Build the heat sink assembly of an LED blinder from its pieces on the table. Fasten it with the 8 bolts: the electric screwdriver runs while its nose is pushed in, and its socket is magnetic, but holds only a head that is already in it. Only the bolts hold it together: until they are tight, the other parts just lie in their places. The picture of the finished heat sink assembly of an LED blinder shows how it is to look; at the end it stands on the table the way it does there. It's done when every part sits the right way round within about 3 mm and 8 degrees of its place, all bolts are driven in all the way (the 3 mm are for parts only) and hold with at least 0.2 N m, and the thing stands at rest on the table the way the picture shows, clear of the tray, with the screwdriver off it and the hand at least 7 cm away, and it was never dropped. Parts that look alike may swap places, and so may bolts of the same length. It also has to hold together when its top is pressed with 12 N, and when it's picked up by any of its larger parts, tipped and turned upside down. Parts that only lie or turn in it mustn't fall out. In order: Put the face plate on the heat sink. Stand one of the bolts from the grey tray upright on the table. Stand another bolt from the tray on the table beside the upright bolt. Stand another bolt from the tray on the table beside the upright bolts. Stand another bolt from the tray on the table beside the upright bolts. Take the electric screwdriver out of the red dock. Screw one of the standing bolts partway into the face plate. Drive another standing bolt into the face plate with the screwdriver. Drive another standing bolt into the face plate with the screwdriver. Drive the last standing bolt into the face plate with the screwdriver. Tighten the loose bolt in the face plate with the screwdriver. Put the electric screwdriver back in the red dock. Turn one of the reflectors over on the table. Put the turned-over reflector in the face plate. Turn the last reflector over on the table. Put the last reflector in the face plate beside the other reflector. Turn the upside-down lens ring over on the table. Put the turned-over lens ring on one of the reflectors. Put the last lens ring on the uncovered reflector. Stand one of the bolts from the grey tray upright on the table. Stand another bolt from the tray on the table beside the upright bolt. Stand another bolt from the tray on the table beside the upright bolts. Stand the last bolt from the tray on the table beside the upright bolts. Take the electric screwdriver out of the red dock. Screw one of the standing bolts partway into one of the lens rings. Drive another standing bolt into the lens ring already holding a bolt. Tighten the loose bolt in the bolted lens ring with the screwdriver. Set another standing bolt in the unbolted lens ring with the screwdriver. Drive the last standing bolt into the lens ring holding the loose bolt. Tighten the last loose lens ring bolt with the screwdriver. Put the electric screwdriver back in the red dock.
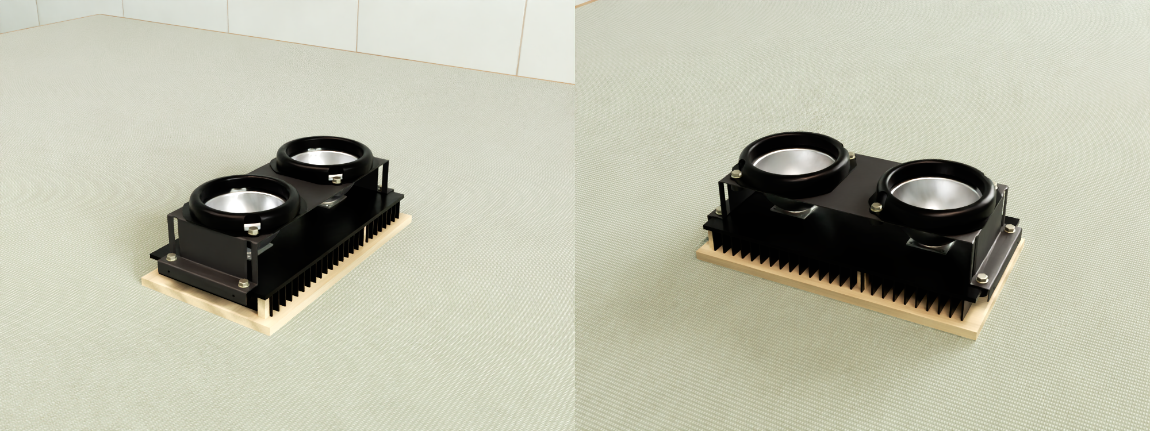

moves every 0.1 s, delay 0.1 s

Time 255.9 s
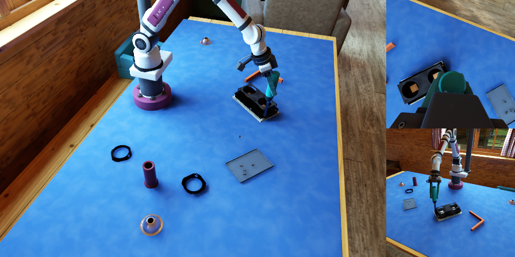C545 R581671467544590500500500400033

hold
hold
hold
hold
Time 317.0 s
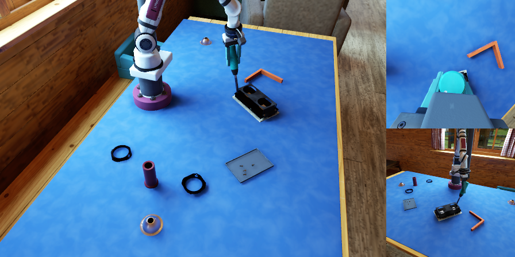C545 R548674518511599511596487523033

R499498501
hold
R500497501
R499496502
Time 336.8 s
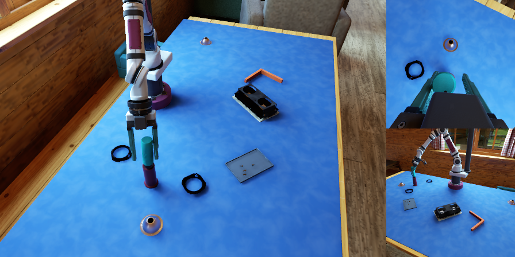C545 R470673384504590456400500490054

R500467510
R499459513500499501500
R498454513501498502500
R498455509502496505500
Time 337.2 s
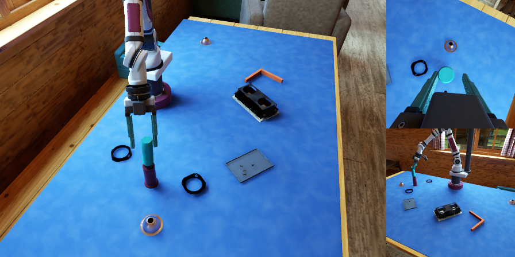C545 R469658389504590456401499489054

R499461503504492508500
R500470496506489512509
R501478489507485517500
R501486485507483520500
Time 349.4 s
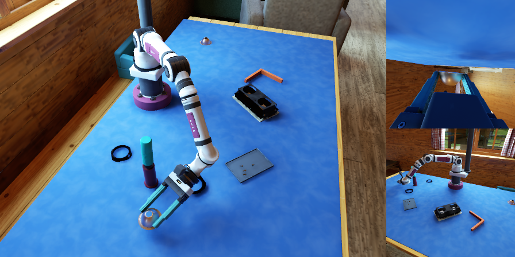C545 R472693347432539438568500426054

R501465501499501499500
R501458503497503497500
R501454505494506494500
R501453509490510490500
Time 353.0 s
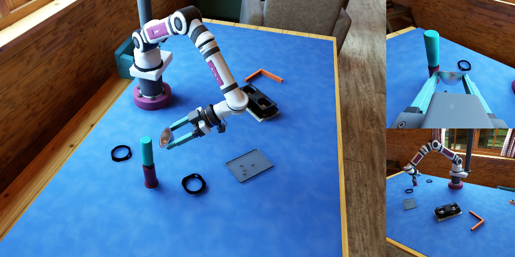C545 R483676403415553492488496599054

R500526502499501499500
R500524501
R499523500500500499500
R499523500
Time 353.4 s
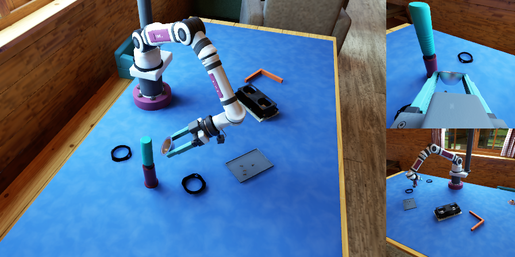C545 R483687404415553492490499600054

R500523500
R501524501
R502523500
R501520500
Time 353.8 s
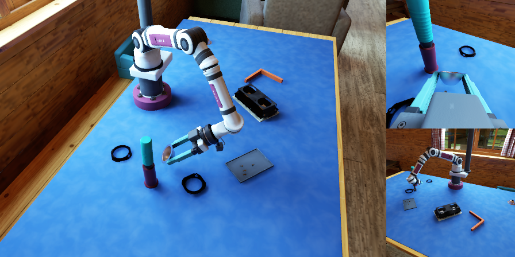C545 R483697404415553492490499600054

R500516500
R500511500
R500506500
hold
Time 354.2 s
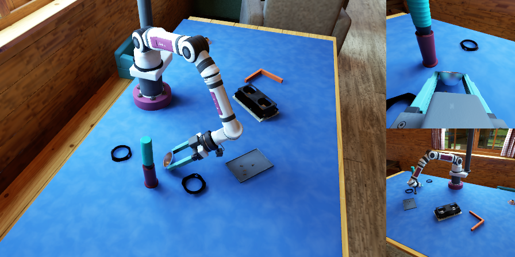C545 R483703404416553492490499600054

hold
R500500500
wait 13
R500502500
R500503500
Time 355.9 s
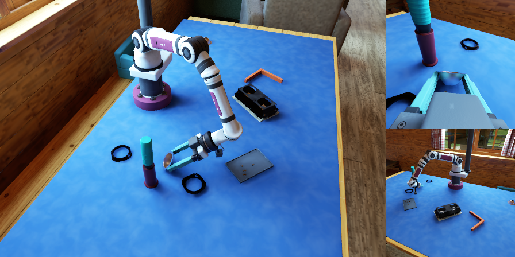C545 R483703404416553492490499599054

R500504500
R500504499
R500504499
R499503500
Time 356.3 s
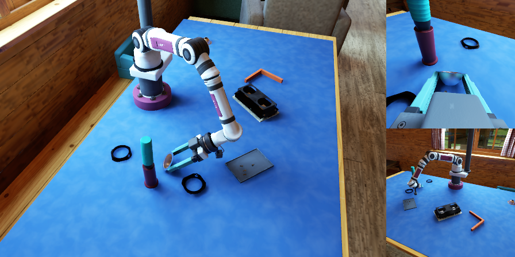C545 R483705404416553492490499600054

R500500500
R500499500
hold
hold
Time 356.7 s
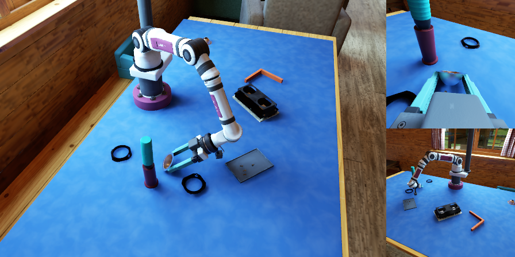C545 R483705404416553492490499599054

hold
hold
hold
R500500500500500500526
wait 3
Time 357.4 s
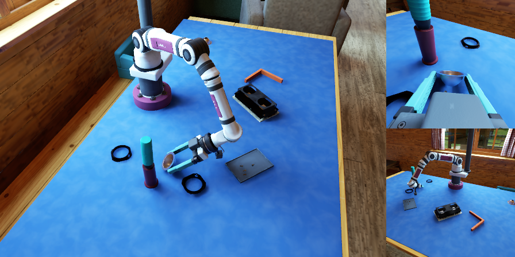C545 R483705404416553492490499599079

hold
hold
hold
hold
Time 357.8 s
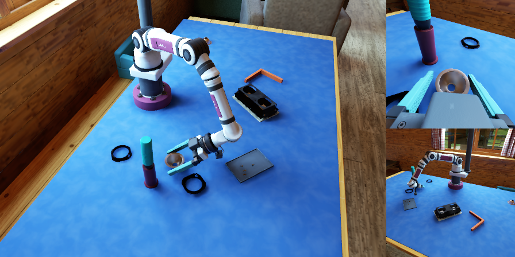C545 R483705404416553492490499599080

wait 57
R500498500
R502495500
R505490500
R508484500
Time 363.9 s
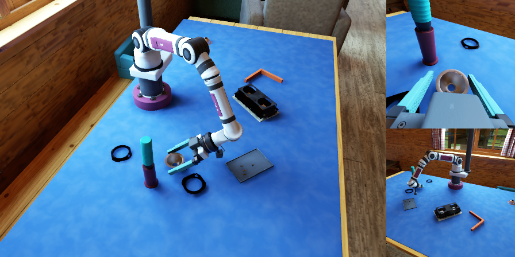C545 R484703404416553492490499600080

R508480500
R507480501
R505483501500500499500
R503486501500501498500
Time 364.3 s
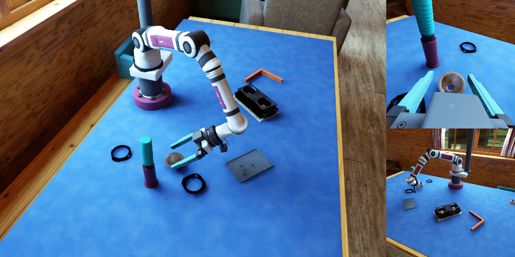C545 R487695404416554492490499599080

R500490501499503495460
R499497501499504490460
R499502501498506485460
R500504501498508480500
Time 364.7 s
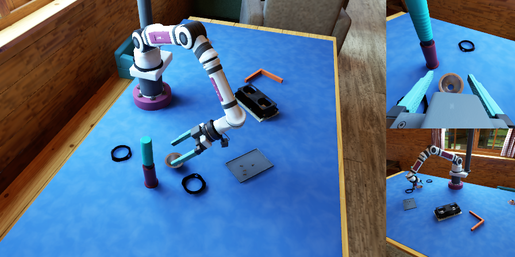C545 R487693404424565495495502600066

R500504502498509476460
R500504502498510473467
R501503502497510472500
R501502501497510472500
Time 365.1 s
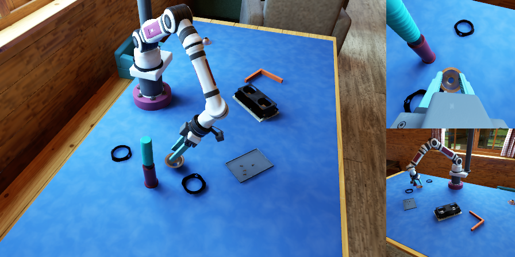C545 R487695405453588501510505599023

R502502501497510474500
R502501500498510475500
R502501500498508478500
R502501500498507482500
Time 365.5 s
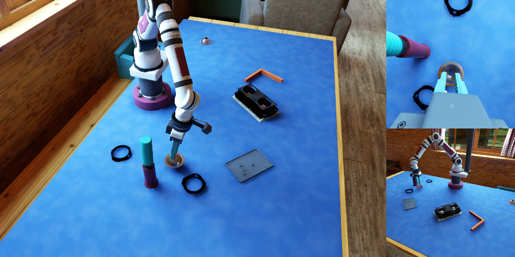C545 R488695405487599501525502597018

R501504500499505488500
R500509500500503493500
R500512500500501497500
R501510501
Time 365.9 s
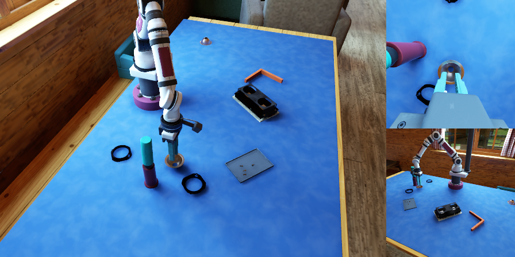C545 R488698405499600501530500595018

R501506500
R501503500
hold
hold
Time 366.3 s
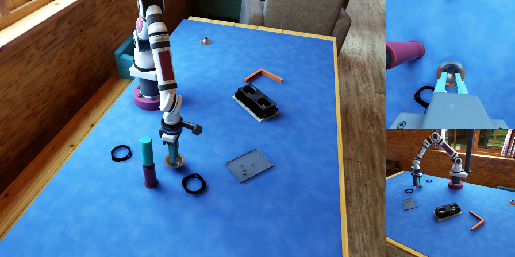C545 R489700405499600501530500595018

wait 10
R500502500
R499505500
R499508500
R500509500500500500512
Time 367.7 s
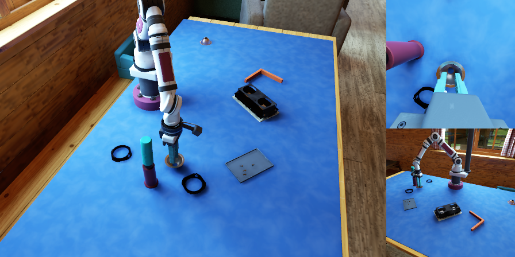C545 R489702405499600501530500595018

R500506500
R500503500
hold
hold
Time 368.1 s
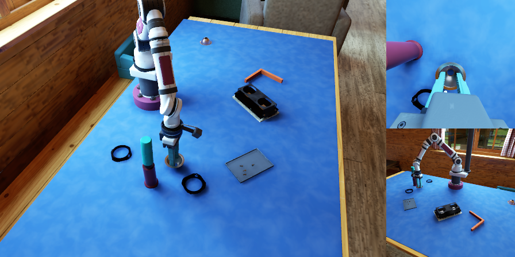C545 R489703405499600500530500595025

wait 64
R500498500
R500494500
R501487500
R503480501500499500500
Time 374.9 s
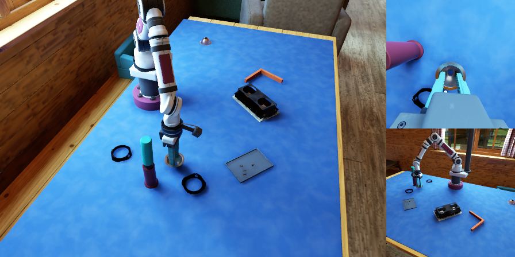C545 R489701405499600500530500595025

R507477504500498500500
R514480508500496500500
R522484512500493500500
R532486517501490500500
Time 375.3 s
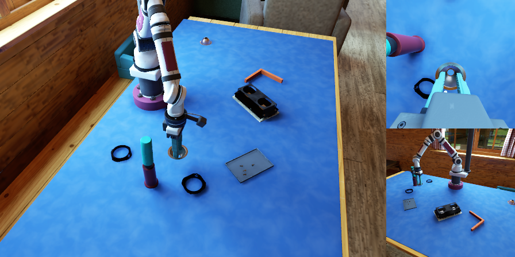C545 R494692408499600500524501597025

R540487521501488499500
R544487526501487499500
R546487530500486499500
R546489532501486499500
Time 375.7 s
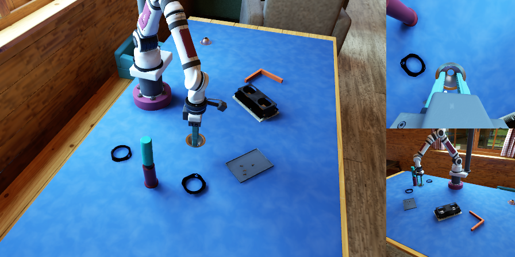C545 R512687419498600499506501600025

R546491533501486499500
R546491533501486499500
R547492534501485499500
R548494535501485499500
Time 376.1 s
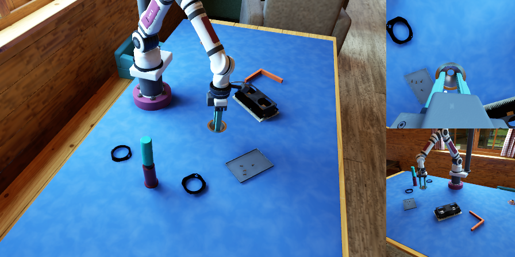C545 R531683432498600499485501599025

R548496537501486499500
R545496537501486499500
R543496537501486499500
R543497537501486499500
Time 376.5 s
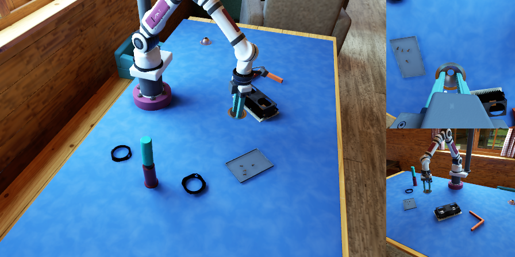C545 R550681448498600499465500594025

R543497538501486499500
R541499540501485499500
R539501541501485499500
R537503541501486498500
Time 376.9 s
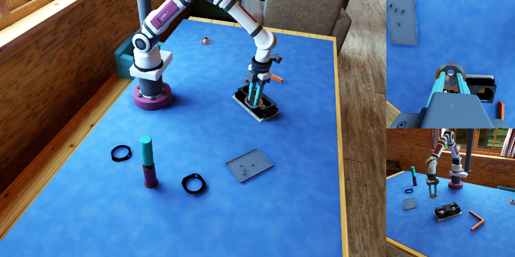C545 R567680464498600499447500585025

R533506538501488498500
R527511531501490499500
R521515523501492499500
R514520514501495499500
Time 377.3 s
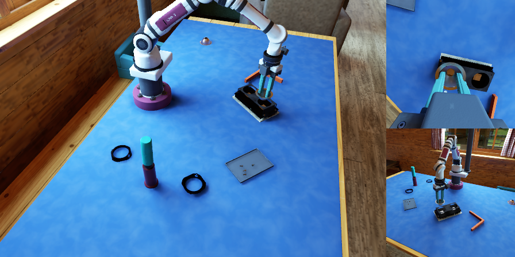C545 R578684477498600499435500576025

R508523508501497499500
R504523502
R501519499
R500513499
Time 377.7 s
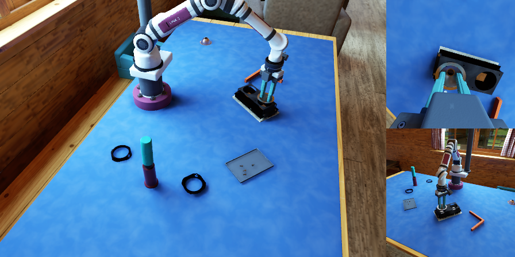C545 R580693479499600500433500574025

R500508500
hold
hold
hold
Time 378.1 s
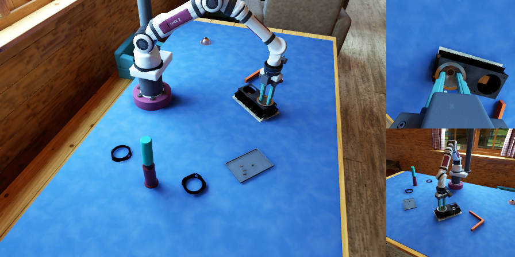C545 R580695479499600500433500574025

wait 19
R500501500
R499502499499500500500
R499503499
R499503500
R499503500
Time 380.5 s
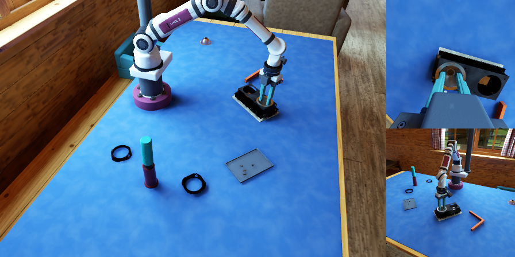C545 R580696479499600499433500574025

R500503500
R500502500
R500501500
hold
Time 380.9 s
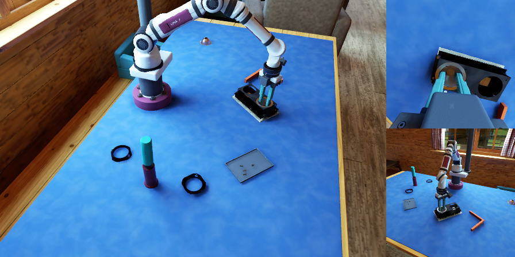C545 R580697479499600499433500574025

hold
hold
hold
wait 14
R500501500499500500490
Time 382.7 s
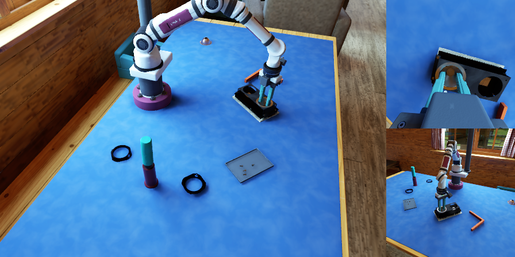C545 R580697479499600499433500574025

R500501500499500500490
R500501500500500500490
R500501500500500500494
R500500500500500500503
